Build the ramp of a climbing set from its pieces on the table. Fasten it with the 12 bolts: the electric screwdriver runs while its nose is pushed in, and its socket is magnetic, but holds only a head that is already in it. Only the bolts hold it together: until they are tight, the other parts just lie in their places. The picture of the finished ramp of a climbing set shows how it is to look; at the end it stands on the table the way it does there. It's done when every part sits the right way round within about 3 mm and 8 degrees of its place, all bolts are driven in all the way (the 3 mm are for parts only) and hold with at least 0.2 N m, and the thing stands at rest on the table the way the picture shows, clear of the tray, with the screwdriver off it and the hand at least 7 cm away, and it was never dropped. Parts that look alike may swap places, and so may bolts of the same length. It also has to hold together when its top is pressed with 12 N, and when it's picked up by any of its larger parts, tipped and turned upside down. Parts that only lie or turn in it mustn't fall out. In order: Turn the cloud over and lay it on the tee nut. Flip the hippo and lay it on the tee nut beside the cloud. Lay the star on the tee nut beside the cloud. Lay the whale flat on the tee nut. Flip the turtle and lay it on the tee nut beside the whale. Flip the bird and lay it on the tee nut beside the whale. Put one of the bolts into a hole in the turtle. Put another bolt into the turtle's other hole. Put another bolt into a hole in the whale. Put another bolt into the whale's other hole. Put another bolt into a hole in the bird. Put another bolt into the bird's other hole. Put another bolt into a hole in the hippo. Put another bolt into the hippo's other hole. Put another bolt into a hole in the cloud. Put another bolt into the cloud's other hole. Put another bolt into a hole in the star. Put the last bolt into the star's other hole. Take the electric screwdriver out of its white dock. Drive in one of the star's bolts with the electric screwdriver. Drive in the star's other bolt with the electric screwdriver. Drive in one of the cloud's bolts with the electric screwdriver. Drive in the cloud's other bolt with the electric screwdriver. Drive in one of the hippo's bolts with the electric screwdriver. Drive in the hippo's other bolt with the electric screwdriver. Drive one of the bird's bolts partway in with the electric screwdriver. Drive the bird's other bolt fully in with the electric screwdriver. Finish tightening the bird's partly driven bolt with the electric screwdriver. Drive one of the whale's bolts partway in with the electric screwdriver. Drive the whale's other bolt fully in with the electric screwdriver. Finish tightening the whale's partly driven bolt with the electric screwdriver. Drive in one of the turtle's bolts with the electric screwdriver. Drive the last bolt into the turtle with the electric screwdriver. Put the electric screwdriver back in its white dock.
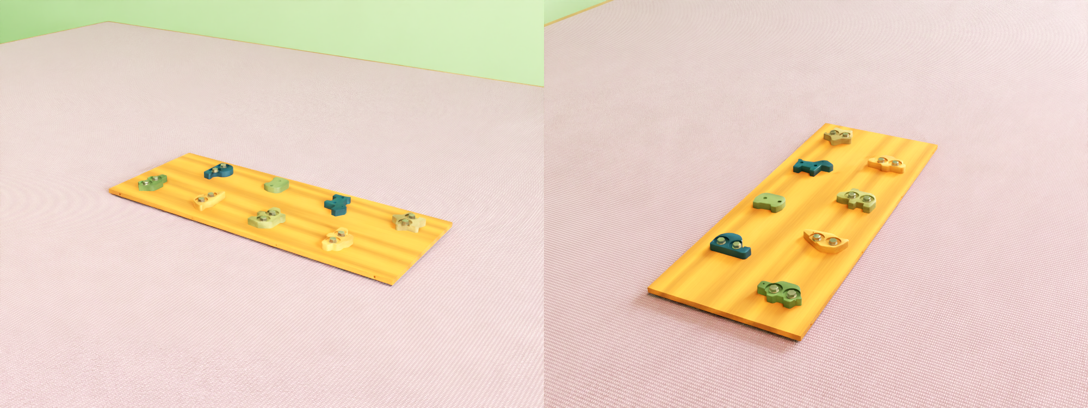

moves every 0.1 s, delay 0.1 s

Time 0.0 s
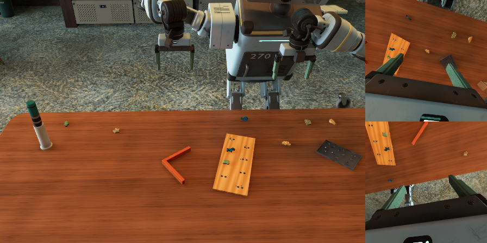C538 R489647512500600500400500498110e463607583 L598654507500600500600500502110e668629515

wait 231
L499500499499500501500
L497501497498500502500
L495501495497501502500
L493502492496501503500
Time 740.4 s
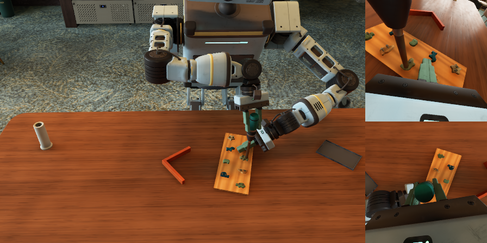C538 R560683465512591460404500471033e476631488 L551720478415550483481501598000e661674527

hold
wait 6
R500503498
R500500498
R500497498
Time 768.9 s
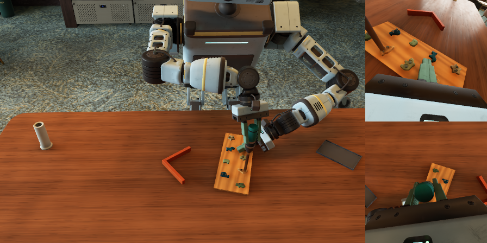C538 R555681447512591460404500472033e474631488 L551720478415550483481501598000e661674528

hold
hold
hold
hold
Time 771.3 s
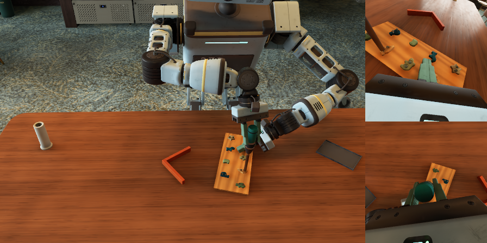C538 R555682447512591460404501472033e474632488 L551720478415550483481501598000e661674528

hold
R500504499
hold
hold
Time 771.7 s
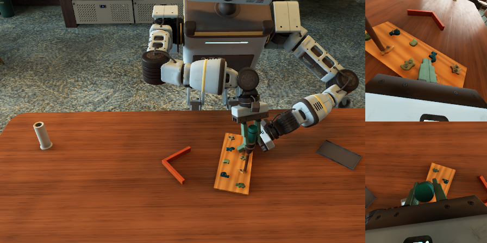C538 R555682447512591460404500472033e474632488 L551720478415550483481501598000e661674528

R500505498
hold
hold
hold
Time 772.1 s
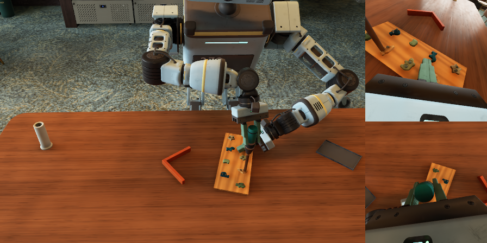C538 R555682447512591460404500472033e474632488 L551720478415550483481501598000e661674528

hold
hold
hold
R500505499
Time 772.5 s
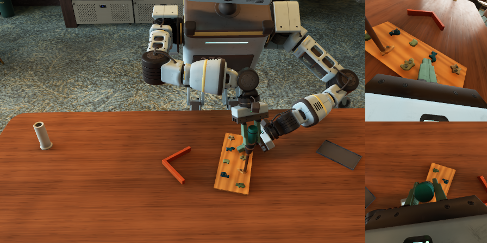C538 R555682447512591460404500472033e474632488 L551720478415550483481501598000e661674528

hold
hold
hold
R500504498
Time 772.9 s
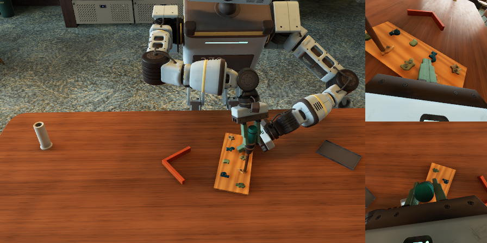C538 R555683447512591460404500472033e474632488 L551720478415550483481501598000e661674528

hold
hold
hold
hold
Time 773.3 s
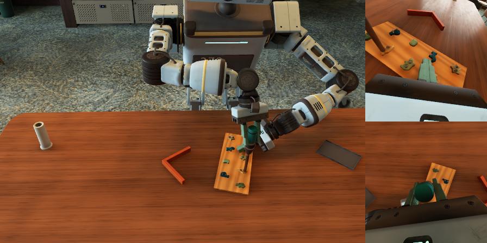C538 R555683447512591460404500472033e474632488 L551720478415550483481501598000e661674528

hold
hold
hold
R500504498
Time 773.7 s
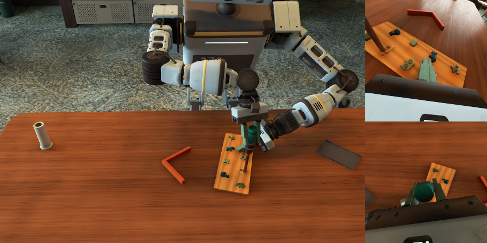C538 R555683447512591460404500472033e474632488 L551720478415550483481501598000e661674528

hold
hold
R500504499
hold
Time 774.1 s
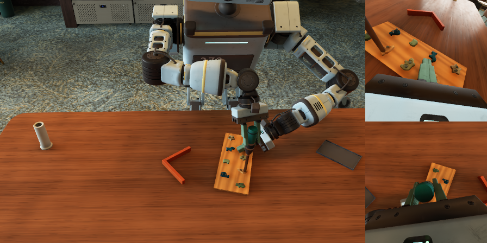C538 R555683447512591460404500472033e474633488 L551720478415550483481501598000e661674528

hold
R500504498
hold
hold
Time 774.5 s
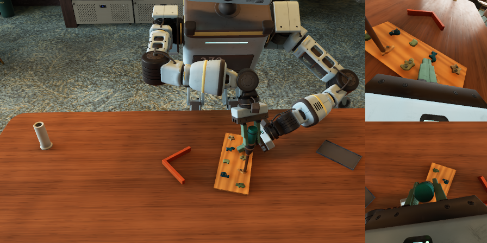C538 R555683447512591460404500471033e474633488 L551720478415550483481501598000e661674528

hold
hold
hold
R500504498
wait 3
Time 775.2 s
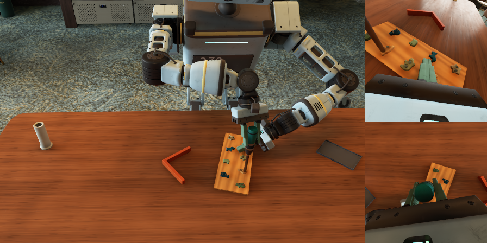C538 R555683447512591460404500472033e474633488 L551720478415550483481501598000e661674528

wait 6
R500502499
R500499499
R500496498
R500492499
R498486500
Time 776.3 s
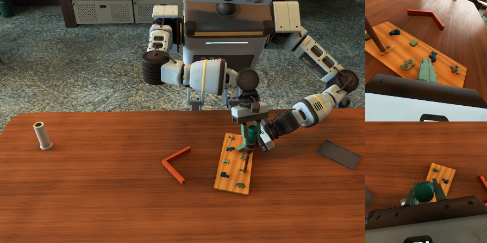C538 R555682447512591460404500472033e474632488 L551720478415550483481501598000e661674528

R496485501
R492493502 L503513502
R492498502
R495500501 L502514502
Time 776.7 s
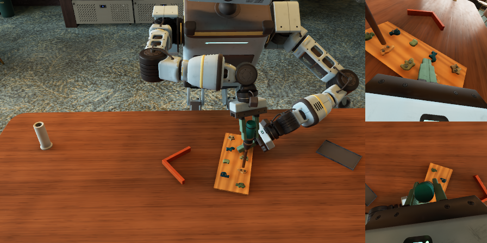C538 R553678448512591460404500472033e472630488 L551720478415550483481501598000e661674528

hold
hold
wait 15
R500501499
R500503499
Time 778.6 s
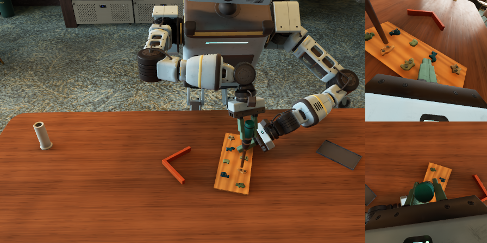C538 R552678449512591460404500472033e471630488 L551720478415550483481501598000e661674528

R500504498
R500505498
R500505499
R500505499
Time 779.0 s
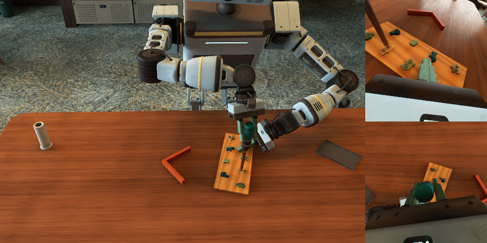C538 R552680448512591460404500472033e471631488 L551720478415550483481501598000e661674528

R500505499
R500506499
R500506499
R500506499
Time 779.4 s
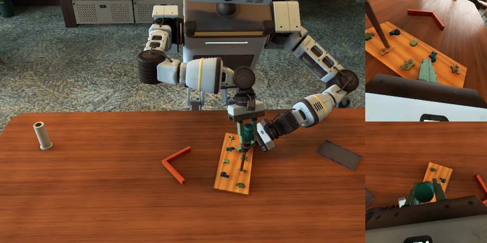C538 R552681448512591460404500472033e471632488 L551720478415550483481501598000e661674528

R500506499
hold
hold
R500505500
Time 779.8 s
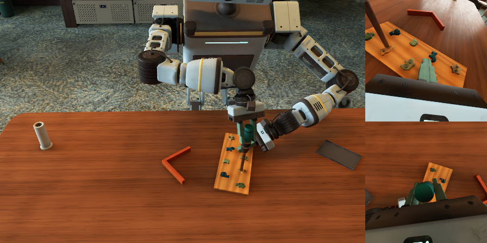C538 R552682448511591460404500472033e471632488 L551720478415550483481501598000e661674528

hold
hold
R500505499
hold
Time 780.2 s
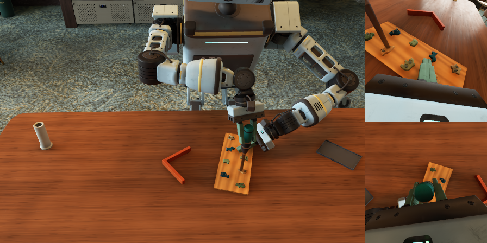C538 R552682448512591460404500472033e471632488 L551720478415550483481501598000e661674528

hold
R500505499
hold
hold
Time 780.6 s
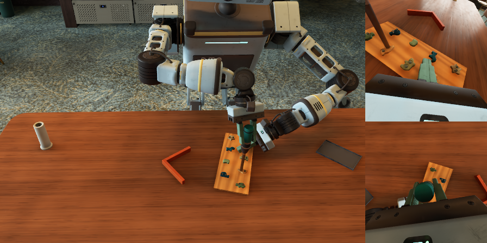C538 R552682448512591460404500472033e470632488 L551720478415550483481501598000e661674528

R500505499
hold
R500505499
hold
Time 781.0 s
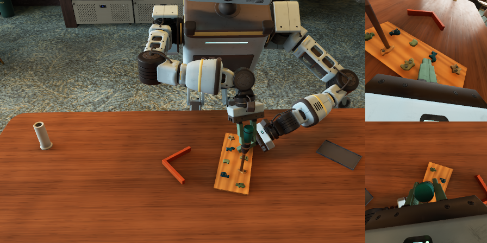C538 R552683448512591460404500472033e470632488 L551720478415550483481501598000e661674528

R500505499
hold
hold
hold
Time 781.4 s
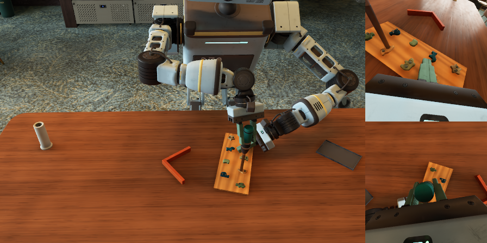C538 R552683448512591460404500472033e470632488 L551720478415550483481501598000e661674528

hold
R500505499
hold
hold
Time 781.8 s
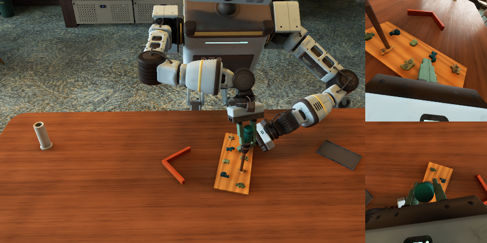C538 R552683448512591460404500472033e470633488 L551720478415550483481501598000e661674528

R500505499
hold
hold
hold
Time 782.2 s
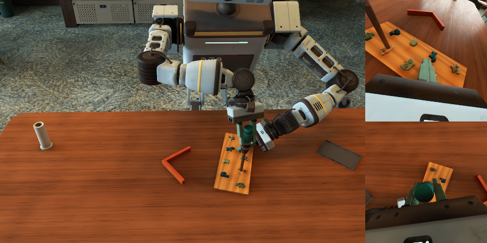C538 R552683448512591460404500472033e470633488 L551720478415550483481501598000e661674528

R500505499
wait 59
R500505499
hold
hold
hold
hold
hold
hold
hold
hold
hold
R500504499
R500502499
R500498499
R500495499
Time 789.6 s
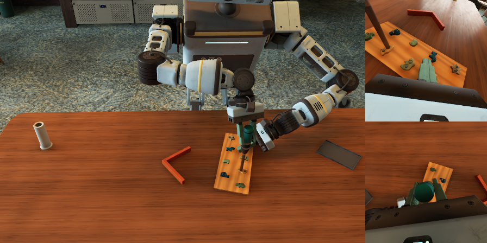C538 R552683448512591460404500472033e470632488 L551720478415550483481501598000e661674528

R497491498
R492485496
R483486493
R475490490
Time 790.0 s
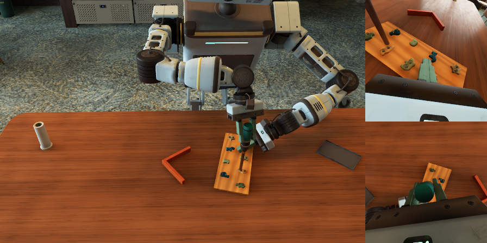C538 R550679448512591460404500472033e469631488 L551720478415550483481501598000e661674527

R471496489
R474502490
R484505493
R493505496
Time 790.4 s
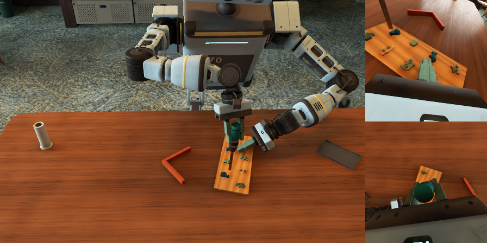C538 R539677444512591460404500472033e459630490 L551720478415550483481501598000e661674528

R498503498
hold
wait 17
R500501499
R500502499
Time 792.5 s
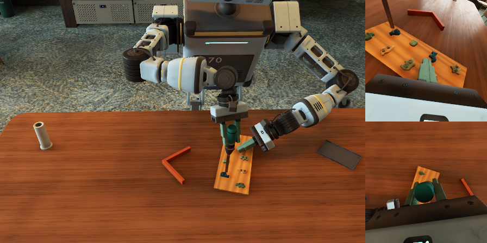C538 R537678443512591460404500472033e458631490 L551720478415550483481501598000e661674528

R499504498
R499505497
R499505497
R500504498
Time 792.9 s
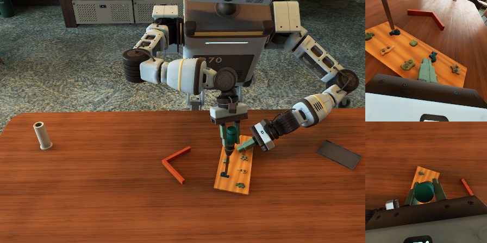C538 R537680443512591460404500472033e458632490 L551720478415550483481501598000e661674528

R500503499
hold
R501501500
hold
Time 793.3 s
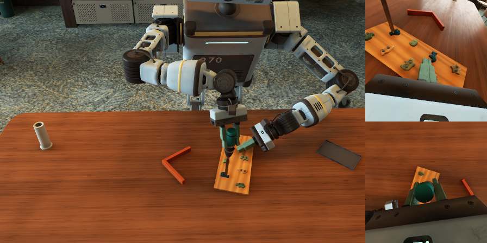C538 R537681442512591460404501472033e458632490 L551720478415550483481501598000e661674528

R502500501
R502500501
R502500500
hold
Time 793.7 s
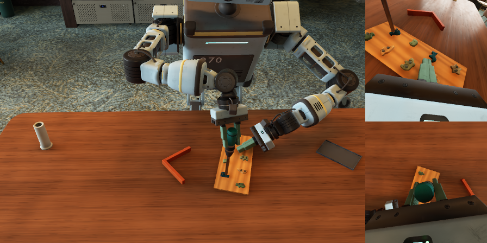C538 R537681443511591460404500472033e458632490 L551720478415550483481501598000e661674528

R500501499
R499502499
hold
hold
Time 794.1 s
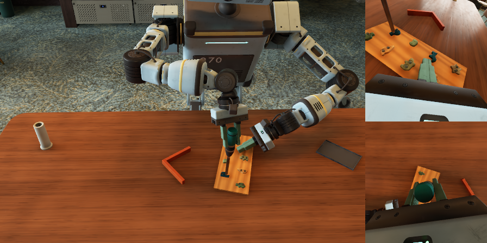C538 R537681443511591460404500472033e458632490 L551720478415550483481501598000e661674528

hold
hold
hold
hold
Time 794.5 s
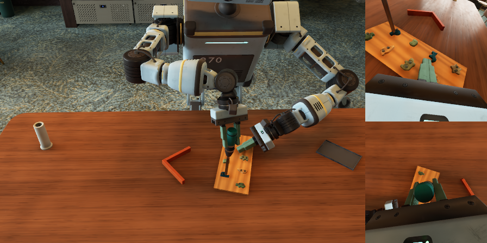C538 R537681443511591460404500472033e458632490 L551720478415550483481501598000e661674528

hold
hold
hold
hold
R500500498
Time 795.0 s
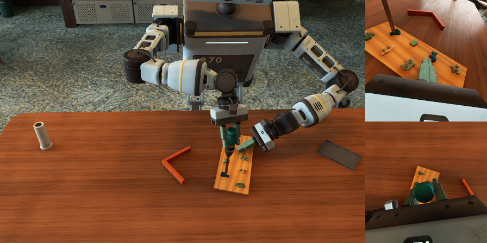C538 R537681443511591460404500472033e458632490 L551720478415550483481501598000e661674528

R501499498
R501498499
hold
hold
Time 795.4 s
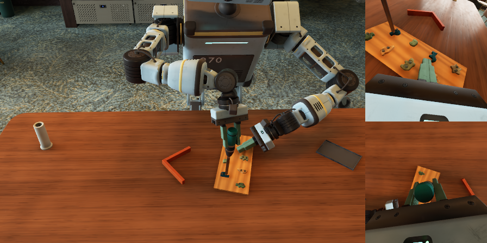C538 R537681443512591460404500472033e458632490 L551720478415550483481501598000e661674528

R500500498
R500501498
R500502499
hold
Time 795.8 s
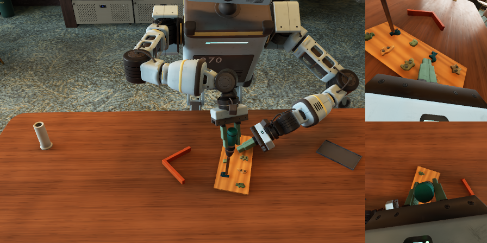C538 R537681443512591460404500472033e458632490 L551720478415550483481501598000e661674528

hold
R501502499
hold
hold
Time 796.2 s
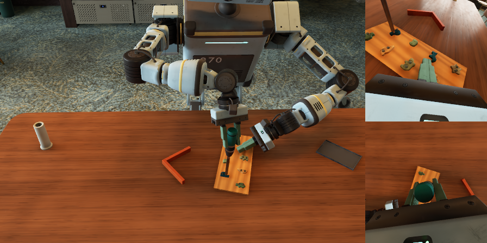C538 R537681443511591460404500472033e458632490 L551720478415550483481501598000e661674528

R500502499
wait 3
R500503499
R500504499
hold
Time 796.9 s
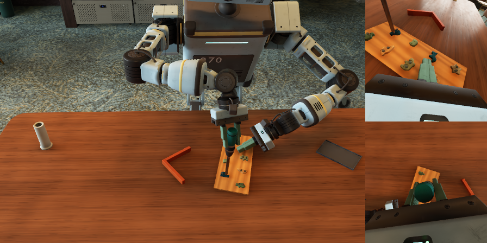C538 R537681443511591460404500472033e458632490 L551720478415550483481501598000e661674528

R500504499
hold
R501504499
R501505499
hold
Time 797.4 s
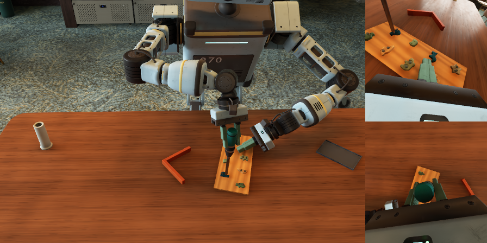C538 R537681443511591460404500472033e458632490 L551720478415550483481501598000e661674528

hold
hold
hold
R500505499
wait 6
Re500510500
hold
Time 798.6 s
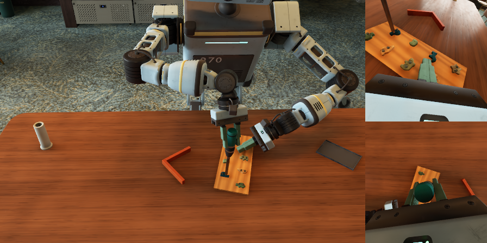C538 R537681443511591460404500472033e458632490 L551720478415550483481501598000e661674528

hold
R501504498
R500502498
R500500499
R501499499
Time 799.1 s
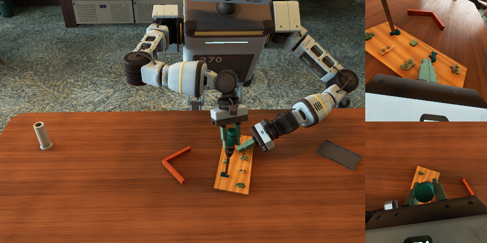C538 R537681443511591460404500472033e458634490 L551720478415550483481501598000e661674528

R501498499
R500498499
R498498499
R498500499
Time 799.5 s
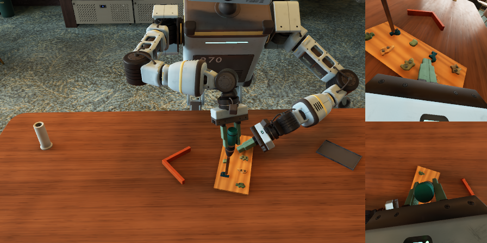C538 R537681443512591460404500472033e458634490 L551720478415550483481501598000e661674528

R499501498
R500502498
hold
hold
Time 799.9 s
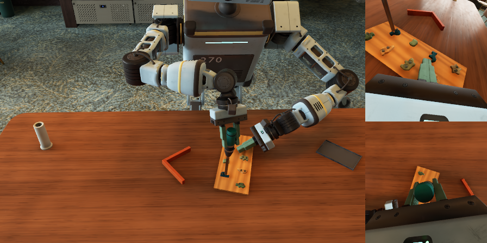C538 R537681443512591460404500472033e458634490 L551720478415550483481501598000e661674528

R501501498
hold
R502500498
R502500498
